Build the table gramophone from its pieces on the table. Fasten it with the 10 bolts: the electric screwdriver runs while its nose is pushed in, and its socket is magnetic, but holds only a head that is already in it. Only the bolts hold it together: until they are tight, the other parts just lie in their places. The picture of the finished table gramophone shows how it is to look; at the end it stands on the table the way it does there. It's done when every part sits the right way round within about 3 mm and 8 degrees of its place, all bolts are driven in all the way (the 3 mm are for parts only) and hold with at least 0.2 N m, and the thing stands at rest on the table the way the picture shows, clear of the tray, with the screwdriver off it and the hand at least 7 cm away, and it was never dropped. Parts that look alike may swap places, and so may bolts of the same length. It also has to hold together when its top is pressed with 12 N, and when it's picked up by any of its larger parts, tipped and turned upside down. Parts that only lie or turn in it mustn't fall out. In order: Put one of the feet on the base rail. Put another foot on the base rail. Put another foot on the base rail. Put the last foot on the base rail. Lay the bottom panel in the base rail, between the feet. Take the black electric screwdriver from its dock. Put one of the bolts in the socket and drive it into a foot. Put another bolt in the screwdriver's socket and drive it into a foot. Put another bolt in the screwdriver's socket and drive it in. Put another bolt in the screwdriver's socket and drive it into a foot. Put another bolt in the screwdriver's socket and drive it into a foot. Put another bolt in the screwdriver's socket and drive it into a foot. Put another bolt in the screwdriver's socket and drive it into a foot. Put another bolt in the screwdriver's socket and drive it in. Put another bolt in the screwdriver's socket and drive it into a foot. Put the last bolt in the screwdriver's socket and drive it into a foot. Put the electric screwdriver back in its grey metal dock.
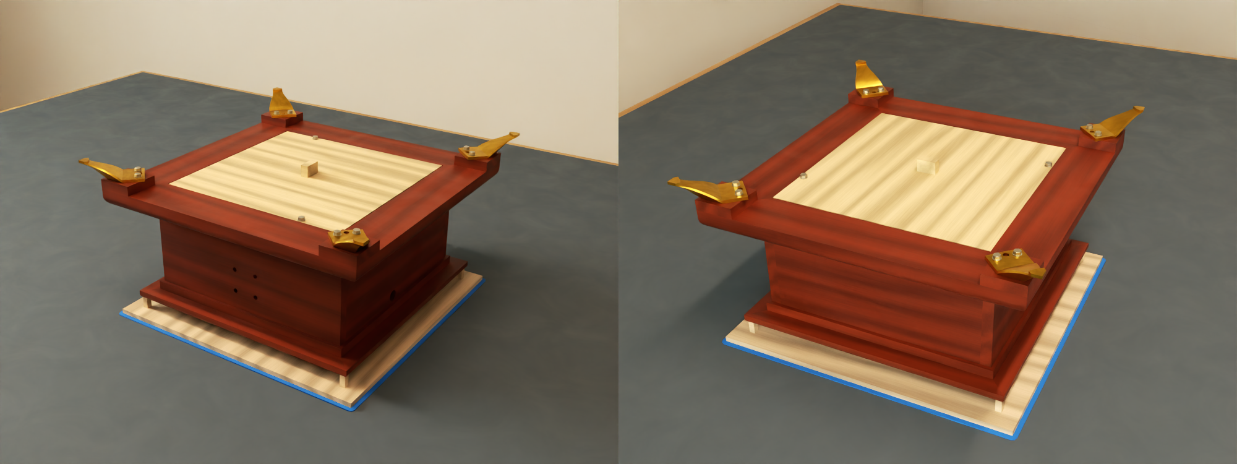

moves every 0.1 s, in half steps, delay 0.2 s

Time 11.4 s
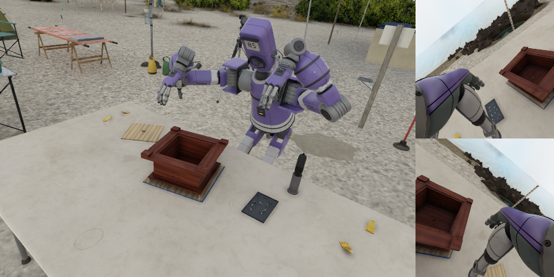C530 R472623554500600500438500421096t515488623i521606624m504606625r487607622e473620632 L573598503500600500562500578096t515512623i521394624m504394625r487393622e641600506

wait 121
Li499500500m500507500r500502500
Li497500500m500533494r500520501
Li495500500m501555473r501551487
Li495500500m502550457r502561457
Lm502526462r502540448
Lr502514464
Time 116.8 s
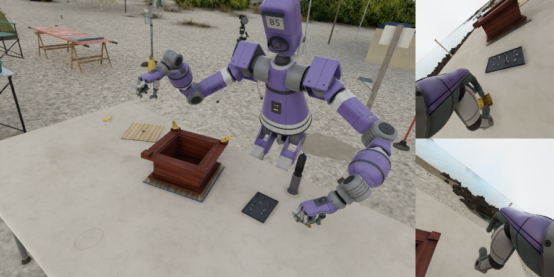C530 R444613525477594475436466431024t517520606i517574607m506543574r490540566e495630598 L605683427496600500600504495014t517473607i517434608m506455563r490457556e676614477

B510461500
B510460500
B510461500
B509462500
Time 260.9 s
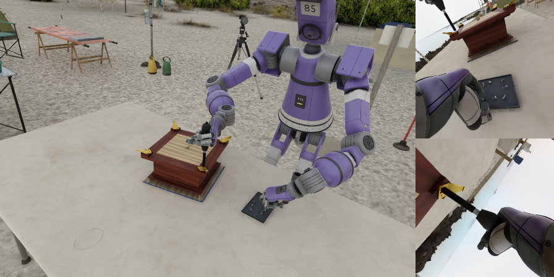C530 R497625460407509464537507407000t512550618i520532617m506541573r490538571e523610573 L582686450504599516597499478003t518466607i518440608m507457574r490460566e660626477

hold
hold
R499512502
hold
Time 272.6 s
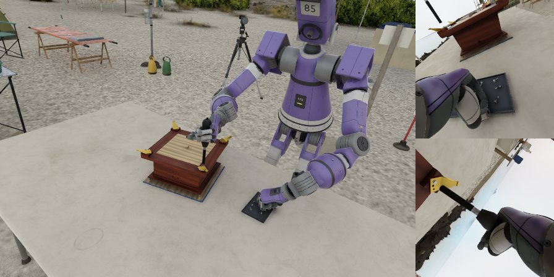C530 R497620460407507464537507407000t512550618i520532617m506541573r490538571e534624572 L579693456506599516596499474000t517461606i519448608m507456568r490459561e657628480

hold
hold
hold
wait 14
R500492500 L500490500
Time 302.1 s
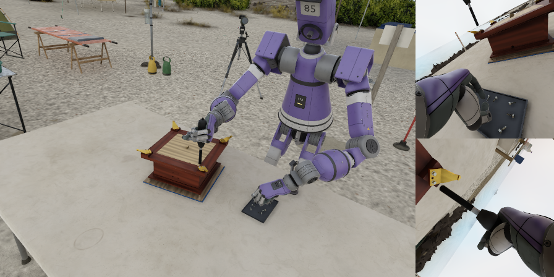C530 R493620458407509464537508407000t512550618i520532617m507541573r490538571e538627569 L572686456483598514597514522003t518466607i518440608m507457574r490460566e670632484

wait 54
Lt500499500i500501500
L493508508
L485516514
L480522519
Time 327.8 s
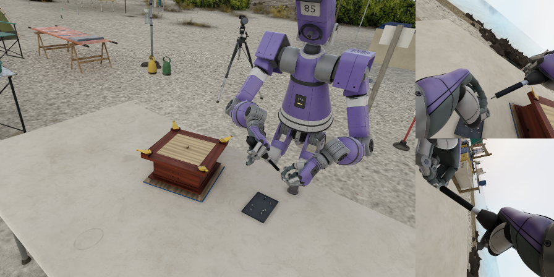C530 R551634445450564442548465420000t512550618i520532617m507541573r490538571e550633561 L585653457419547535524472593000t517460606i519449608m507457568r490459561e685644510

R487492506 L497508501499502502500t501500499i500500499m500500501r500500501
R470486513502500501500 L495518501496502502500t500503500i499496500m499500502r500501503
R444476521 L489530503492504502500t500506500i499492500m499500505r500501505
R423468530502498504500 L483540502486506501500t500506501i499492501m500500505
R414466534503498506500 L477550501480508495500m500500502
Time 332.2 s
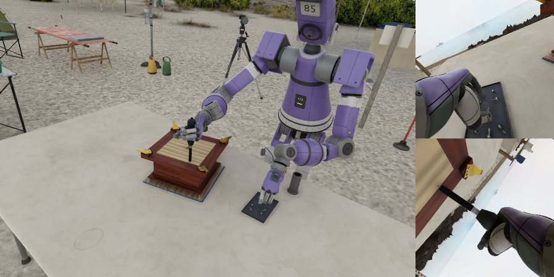C530 R483626470407509464537508407000t512550618i520532617m507541573r490538571e531625582 L571686457479598494533512594003t518466606i518440608m506457574r490460566e661646508

R498504503
R497504501
R497504498
R499504495
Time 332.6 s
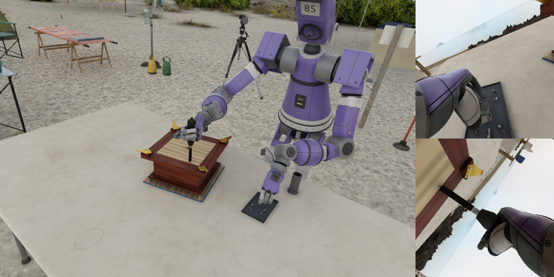C530 R483626470407509464537507407000t512550618i520532617m507541573r490538571e532625582 L571686457479598494533512594003t518466606i518440608m506457574r490460566e661646508

hold
R504502498
R504500500
R505500503
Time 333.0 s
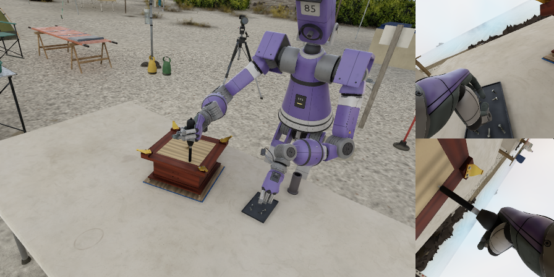C530 R483626470407510464537508407000t512550618i520532617m507541573r490538571e531625582 L571686457479598494533512594003t518466606i518440608m506457574r490460566e661646508

R504500505
R500500504
R498500503
R495500501
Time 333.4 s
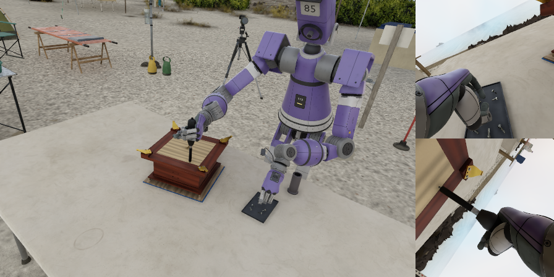C530 R484626470407509464537508407000t512550618i520532617m507541573r490538570e532625582 L571686457479598494533512594003t518466606i518440608m506457574r490460566e661646508

R496500500
R499500497
R504498498
hold
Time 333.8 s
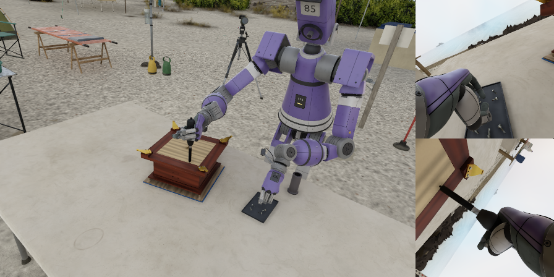C530 R483626470407509464537507407000t512550618i520532617m507541573r490538571e531625582 L571686457479598494533512594003t518466606i518440608m506457574r490460566e661646508

hold
R500500500
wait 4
R500504500
R500510500
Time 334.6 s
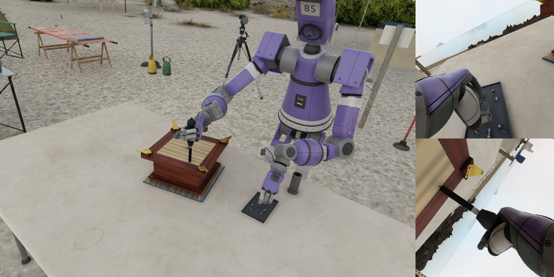C530 R483626470407509464537508407000t512550618i520532617m507541573r490538571e532625582 L571686457479598494533512594003t518466606i518440608m506457574r490460566e661646508

R500512500
R500512500
R502512501
R502514501
R500512500
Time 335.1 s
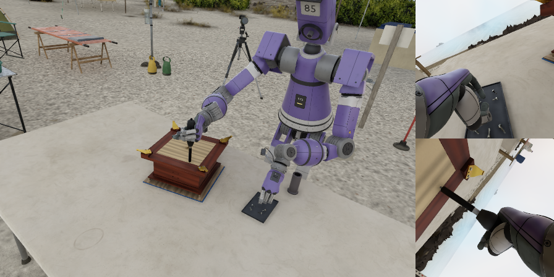C530 R483627470407509464537508407000t512550618i520532617m507541573r490538571e532625582 L571686457479598494533512594003t518466606i518440608m506457574r490460566e661646508

hold
hold
hold
hold
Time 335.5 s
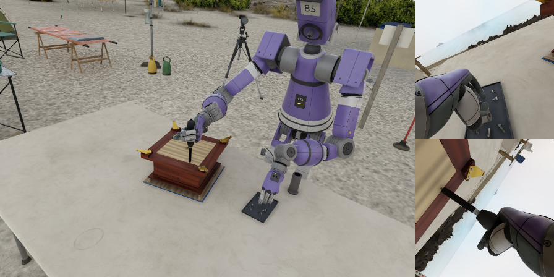C530 R483627470407510464537508407000t512550618i520532617m507541573r490538571e532625582 L571686457479598494533512594003t518466606i518440608m506457574r490460566e661646508

hold
hold
hold
R502510501
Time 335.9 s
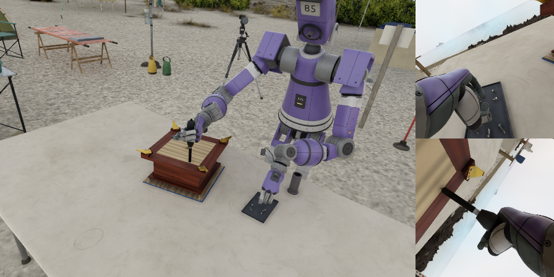C530 R483628470407510464537508407000t512550618i520532617m507541573r490538571e532625582 L571686457479598494533512594003t518466606i518440608m506457574r490460566e661646508

hold
hold
hold
hold
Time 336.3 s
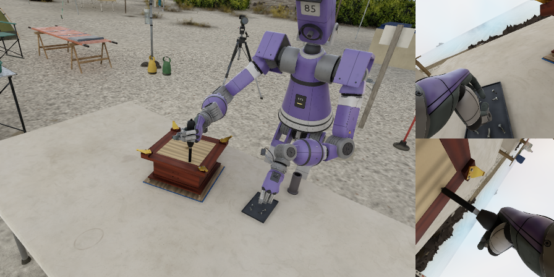C530 R483628470407510464537508407000t512550618i520532617m507541573r490538571e532625582 L571686457479598494533512594003t518466606i518440608m506457574r490460566e661646508

R500512500
hold
R502510501
hold
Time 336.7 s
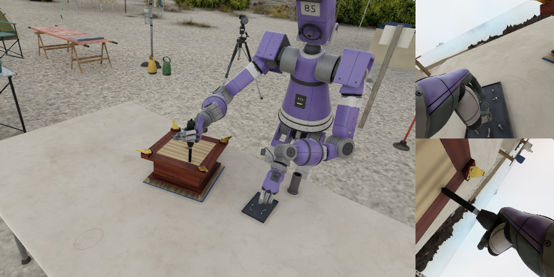C530 R483628470407510464537508407000t512550618i520532617m507541573r490538571e532626582 L571686457479598494533512594003t518466606i518440608m506457574r490460566e661646508

hold
hold
hold
R500512500
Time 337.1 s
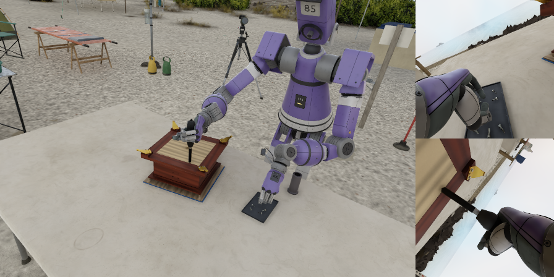C530 R483628470407510464537508407000t512550618i520532617m507541573r490538571e532626582 L571686457479598494533512594003t518466606i518440608m506457574r490460566e661646508

hold
hold
R502510501
hold
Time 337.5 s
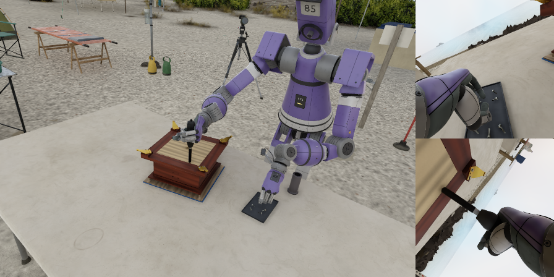C530 R483628470407510464537508407000t512550618i520532617m507541573r490538571e532626582 L571686457479598494533512594003t518466606i518440608m506457574r490460566e661646508

hold
hold
hold
R500512500
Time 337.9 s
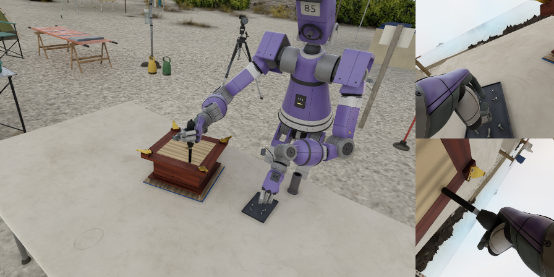C530 R483628470407510464537508407000t512550618i520532617m507541573r490538571e532626582 L571686457479598494533512594003t518466606i518440608m506457574r490460566e661646508

hold
hold
R502510501
hold
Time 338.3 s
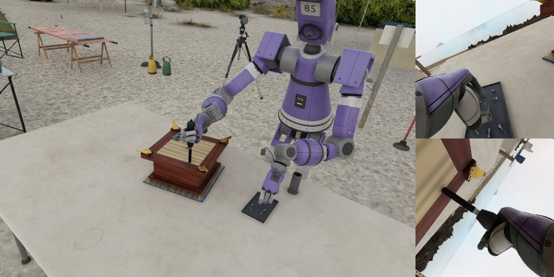C530 R483628470407510464537508407000t512550618i520532617m507541573r490538571e532626582 L571686457479598494533512594003t518466606i518440608m506457574r490460566e661646508

hold
R500512500
hold
hold
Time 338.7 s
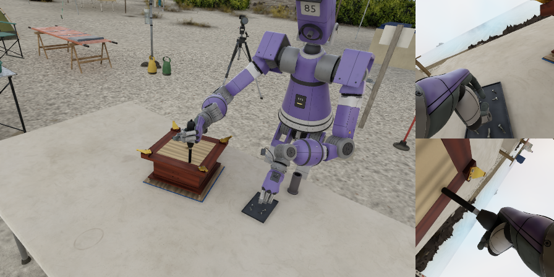C530 R483628470407510464537508407000t512550618i520532617m507541573r490538571e532626582 L571686457479598494533512594003t518466606i518440608m506457574r490460566e661646508

hold
hold
hold
hold
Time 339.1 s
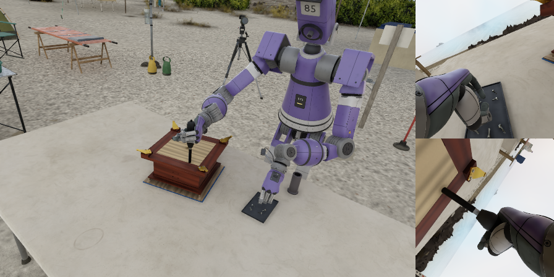C530 R483629470407510464537508407000t512550618i520532617m507541573r490538571e532626582 L571686457479598494533512594003t518466606i518440608m506457574r490460566e661646508

hold
Re521518496
R502508501
R502502501
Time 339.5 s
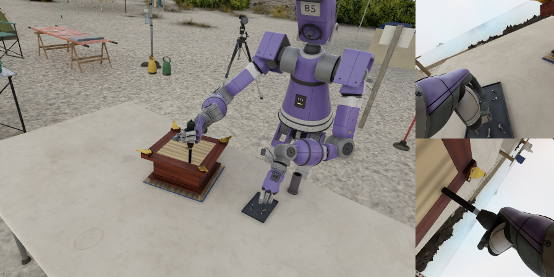C530 R483628470407510464537508407000t512550618i520532617m507541573r490538571e532626582 L571686457479598494533512594003t518466606i518440608m506457574r490460566e661646508

R500494500
R500486500
R502480501
R502472501
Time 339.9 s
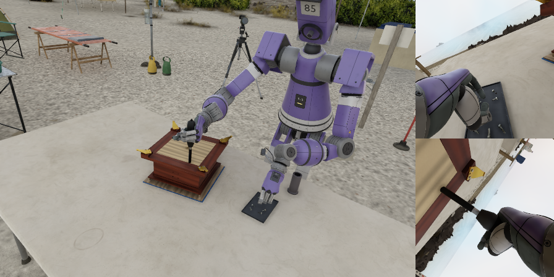C530 R483628470407510464537508407000t512550618i520532617m507541573r490538571e534627581 L571686457479598494533512594003t518466606i518440608m506457574r490460566e661646508

R499476502
hold
hold
R502500501
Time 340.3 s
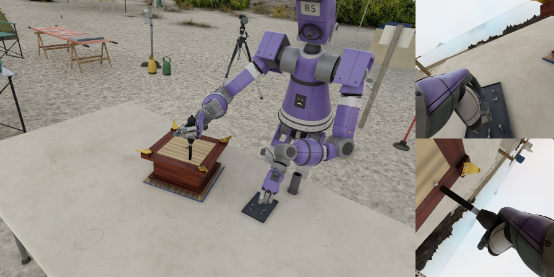C530 R483623470407509464537508407000t512550618i520532617m507541573r490538571e532625582 L571686457479598494533513594003t518466606i518440608m506457574r490460566e661646508

hold
hold
hold
hold
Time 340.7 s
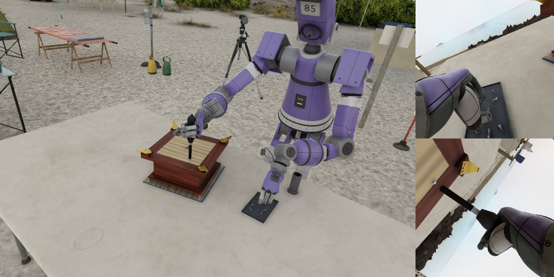C530 R483623470407509464537508407000t512550618i520532617m507541573r490538571e532625582 L571686457479598494533512594003t518466606i518440608m506457574r490460566e661646508

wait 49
L498500499t500498500i500502500
L492506498t500498499i500503499m500500499r500500499
L484512496t500498499m500500497r500500497e489496487
L481516494t500500501i500501500m500499501r500500501e486492476
L480518491t500500501i500499500
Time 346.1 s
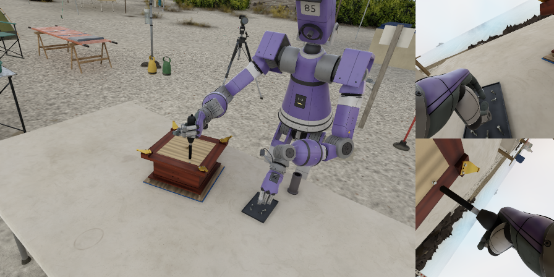C530 R483623470407509464537508407000t512550618i520532617m507541573r490538571e532625582 L570687457479598495533512594000t518465606i518442608m506457573r490460565e660646508

L483518493r500500502
L489516496
L494514499
L500512500
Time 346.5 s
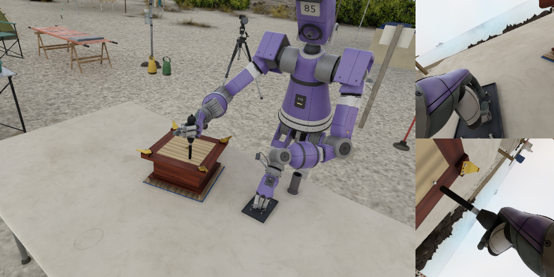C530 R483623470407509464537508407000t512550618i520532617m507541573r490538571e532625582 L566691455479598495533512594001t518465607i518441608m506456574r490460566e657645505

L502508501
hold
L500504500
hold
Lt500501501
